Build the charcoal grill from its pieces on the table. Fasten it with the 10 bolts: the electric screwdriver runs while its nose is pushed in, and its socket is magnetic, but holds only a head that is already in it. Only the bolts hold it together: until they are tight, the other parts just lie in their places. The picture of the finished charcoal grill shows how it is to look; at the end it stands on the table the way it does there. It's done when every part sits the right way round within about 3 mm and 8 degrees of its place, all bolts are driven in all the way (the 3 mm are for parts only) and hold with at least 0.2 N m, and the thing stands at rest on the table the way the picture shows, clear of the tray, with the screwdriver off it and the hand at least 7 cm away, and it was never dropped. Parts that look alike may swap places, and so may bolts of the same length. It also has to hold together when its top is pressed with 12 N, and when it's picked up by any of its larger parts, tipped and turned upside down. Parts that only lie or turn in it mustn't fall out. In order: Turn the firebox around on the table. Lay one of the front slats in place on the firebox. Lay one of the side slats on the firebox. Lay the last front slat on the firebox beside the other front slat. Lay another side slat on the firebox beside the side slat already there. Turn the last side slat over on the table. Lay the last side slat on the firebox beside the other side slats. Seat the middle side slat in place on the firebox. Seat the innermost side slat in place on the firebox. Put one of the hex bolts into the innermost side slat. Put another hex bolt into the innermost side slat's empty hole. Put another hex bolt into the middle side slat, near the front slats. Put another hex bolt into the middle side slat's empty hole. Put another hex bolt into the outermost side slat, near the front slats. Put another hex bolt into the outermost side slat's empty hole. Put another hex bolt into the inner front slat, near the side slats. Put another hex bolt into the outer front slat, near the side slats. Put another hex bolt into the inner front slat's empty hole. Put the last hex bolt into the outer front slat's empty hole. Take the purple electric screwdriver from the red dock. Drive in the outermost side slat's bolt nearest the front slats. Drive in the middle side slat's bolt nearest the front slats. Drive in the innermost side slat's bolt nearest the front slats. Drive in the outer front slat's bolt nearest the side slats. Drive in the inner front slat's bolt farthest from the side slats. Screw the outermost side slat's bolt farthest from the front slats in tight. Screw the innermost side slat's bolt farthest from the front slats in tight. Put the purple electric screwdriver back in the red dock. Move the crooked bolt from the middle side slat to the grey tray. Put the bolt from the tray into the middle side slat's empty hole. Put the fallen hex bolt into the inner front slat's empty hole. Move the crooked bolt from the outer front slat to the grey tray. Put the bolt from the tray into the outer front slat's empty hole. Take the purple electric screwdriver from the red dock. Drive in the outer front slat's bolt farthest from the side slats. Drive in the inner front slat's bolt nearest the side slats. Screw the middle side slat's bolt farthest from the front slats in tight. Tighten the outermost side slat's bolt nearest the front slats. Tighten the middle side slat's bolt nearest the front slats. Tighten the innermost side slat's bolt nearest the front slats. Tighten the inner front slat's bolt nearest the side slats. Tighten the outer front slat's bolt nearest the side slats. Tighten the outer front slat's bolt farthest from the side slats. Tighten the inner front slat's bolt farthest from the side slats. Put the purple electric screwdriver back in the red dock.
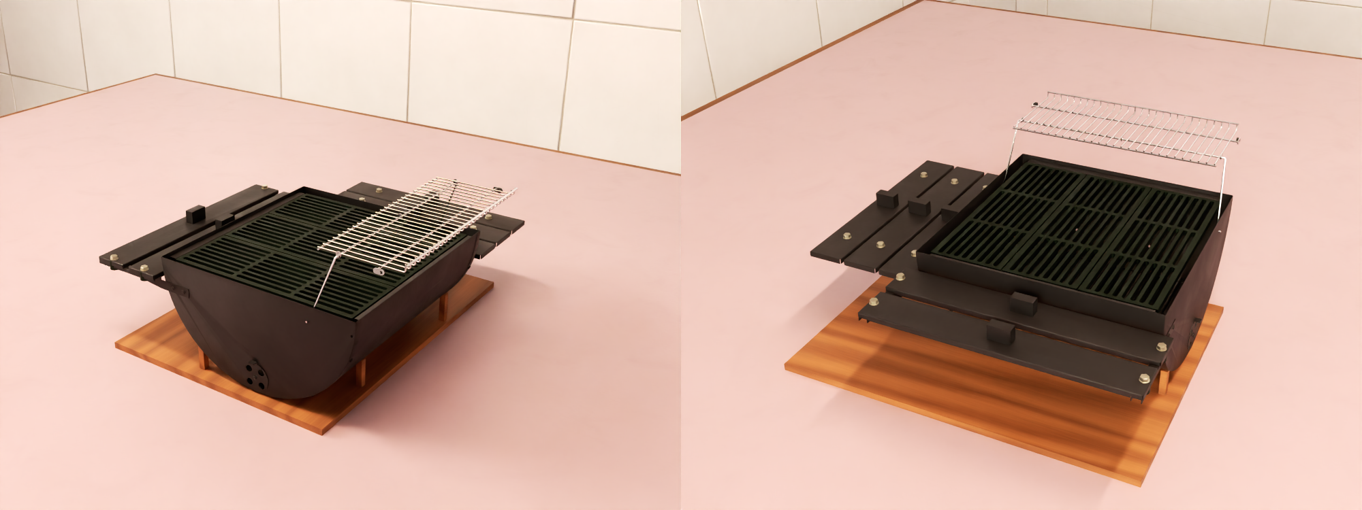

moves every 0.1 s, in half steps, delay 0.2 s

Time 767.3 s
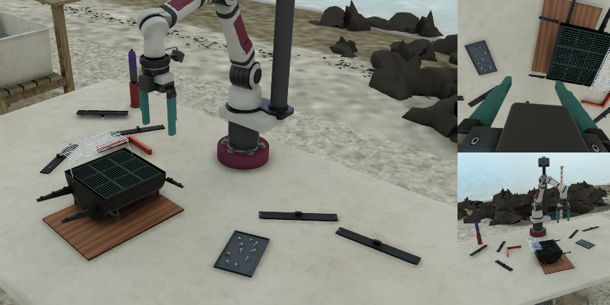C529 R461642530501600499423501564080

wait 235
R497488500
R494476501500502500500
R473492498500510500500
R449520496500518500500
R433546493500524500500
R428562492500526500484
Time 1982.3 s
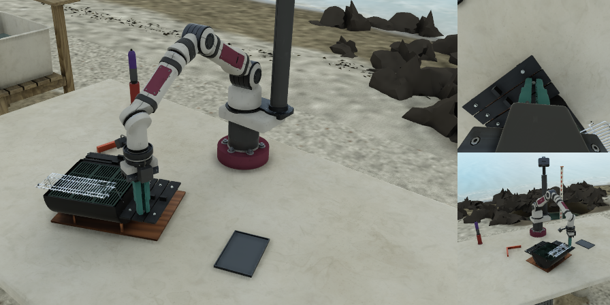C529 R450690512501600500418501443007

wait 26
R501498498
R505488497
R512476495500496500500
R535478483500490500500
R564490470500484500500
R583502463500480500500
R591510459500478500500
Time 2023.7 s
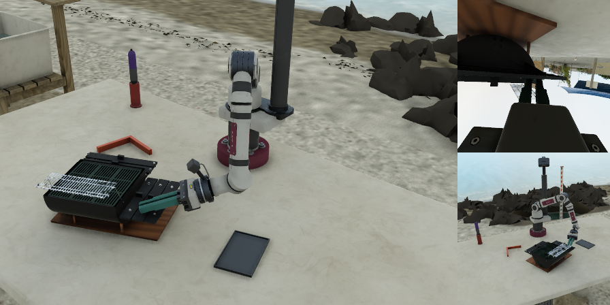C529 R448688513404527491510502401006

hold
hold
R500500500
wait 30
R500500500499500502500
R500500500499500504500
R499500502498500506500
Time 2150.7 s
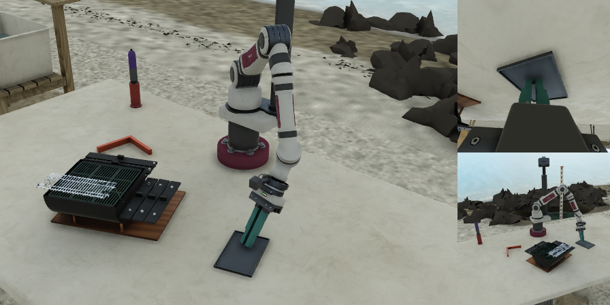C529 R513709503459585467564501423007

hold
hold
hold
hold
R500500500500500500515
R500500500500500500506
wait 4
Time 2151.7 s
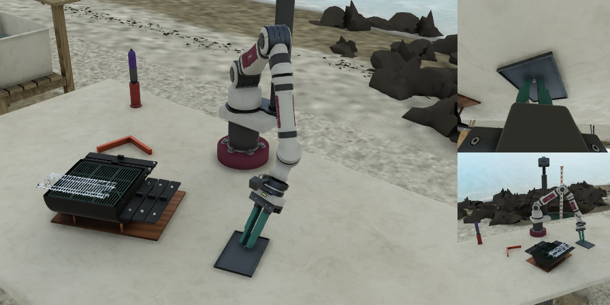C529 R513709503459585467564501423013

hold
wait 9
R500496500
R500488500497508497500
R499480502492520494500
R497480500489540488500
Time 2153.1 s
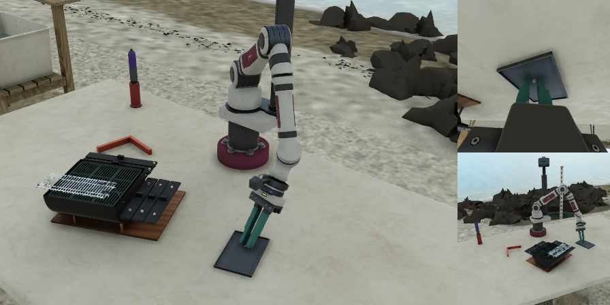C529 R513708503459585467564501423013

R496484499483556483500
R496490499480566481500
R496492499480570481503
R497494500480570481500
R497494500480570481497
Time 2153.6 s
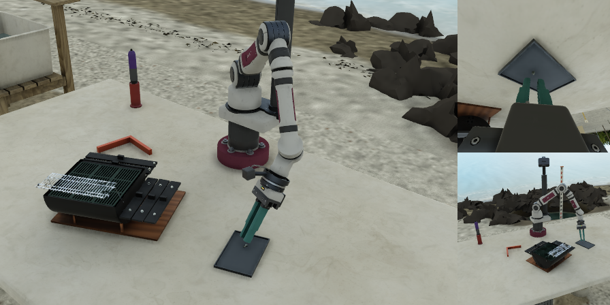C529 R513704503458587474522482404013

R497494500480570481500
R497494500480570481500
R497494500483570480497
R497494500483570480500
R497494500484570482500
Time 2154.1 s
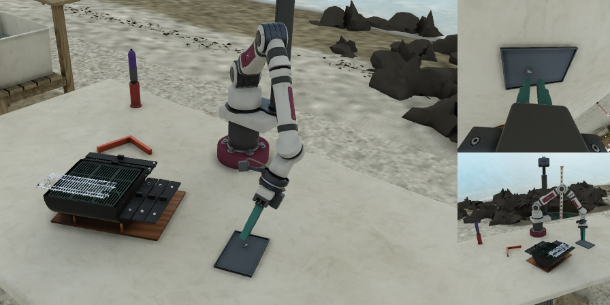C529 R512702503461591485456467416010

R498494499484570482500
R500494500484572482500
R500494500486572483500
R500494500487572481500
R501494498487572481500
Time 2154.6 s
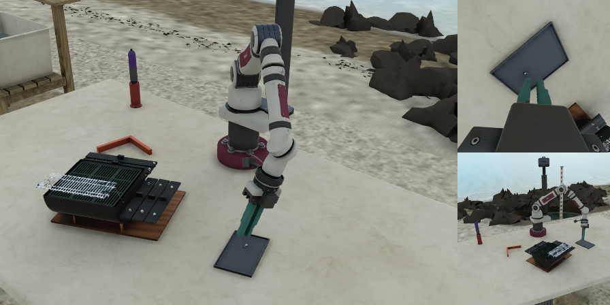C529 R512701503470595494410470467010

R501492498488572480500
R500492497490570481500
R500494497493570481500
R501496498494572479500
R503502497494570479500
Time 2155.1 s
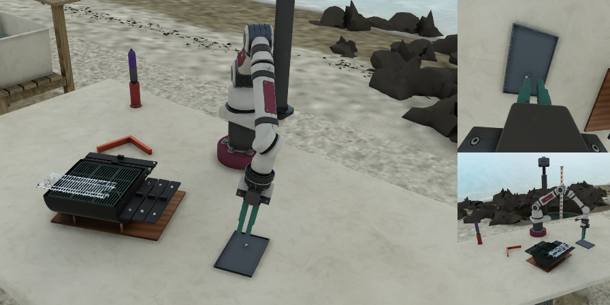C529 R513699502485599499407486533010

R503510497495562481500
R501520498497540487500
R500524500498518493500
R500516500500506497500
hold
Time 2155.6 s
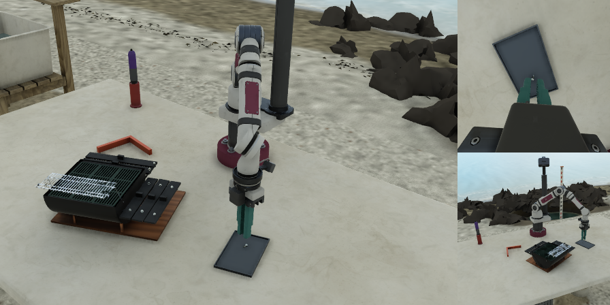C529 R513701501500600500435500576010

hold
hold
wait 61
R503506503500504500500
R507512504500510500500
R512518507500514500500
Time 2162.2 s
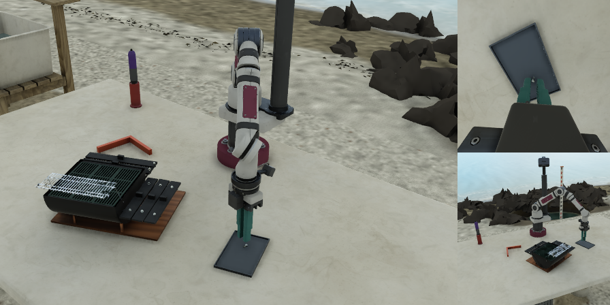C529 R513703502501600499436501577010

R515524510500518500500
R514524509500514500500
R507522504
R502516501500502500500
R500508500
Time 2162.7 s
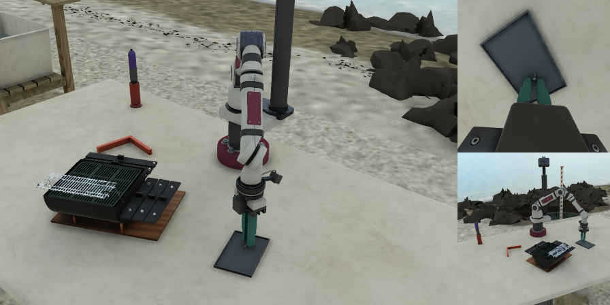C529 R516709503500600500445500584010

hold
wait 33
R499502502
R499504502
R500504500500500500497
hold
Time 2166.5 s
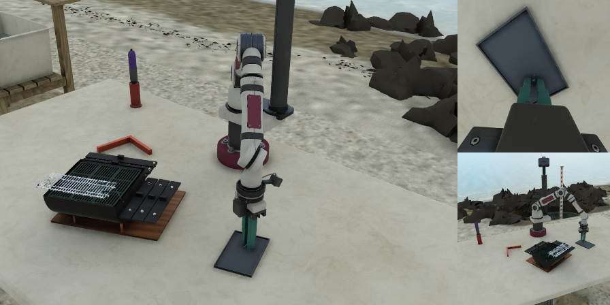C529 R516710504500600500446501584010

hold
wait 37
R500496500
R500480500
R499456502500502500500
R495432506501504498500
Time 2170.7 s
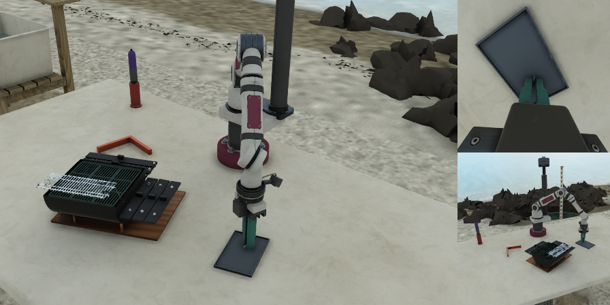C529 R516710504500600500446501584007

R483418514504510495500
R466420529506518489500
R449434543510528485500
R438454553514536480500
R430470562515542476500
